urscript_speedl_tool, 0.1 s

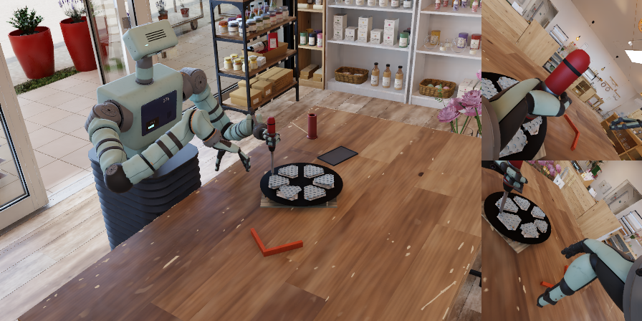R -82 791 1396, 1 100 0, 100 -1 -3, 81, tips 13 -11 103, 18 87 105, 3 89 105. L 41 811 1589, -29 -1 -96, -95 -9 29, 0, tips 29 -53 86, 16 -30 58, 5 -30 57. Base. Camera 1007, -3 48 88, 100 7 0

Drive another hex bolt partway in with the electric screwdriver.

speedl(in_tool([0.000, 0.000, 0.000, 0.00, 0.00, 0.00]), a=5) # right
rq_move(0) # right
set_thumb([0.000, 0.000, 0.000]) # right
set_index([0.000, 0.000, 0.000]) # right
set_middle([0.000, 0.000, 0.000]) # right
speedl(in_tool([-0.015, -0.005, 0.001, 0.00, 0.00, 0.00]), a=5) # left
rq_move(255) # left
set_thumb([0.000, 0.000, 0.000]) # left
set_index([0.000, 0.000, 0.000]) # left
set_middle([0.000, 0.000, 0.000]) # left
set_base([0.000, 0.000, 0.00])
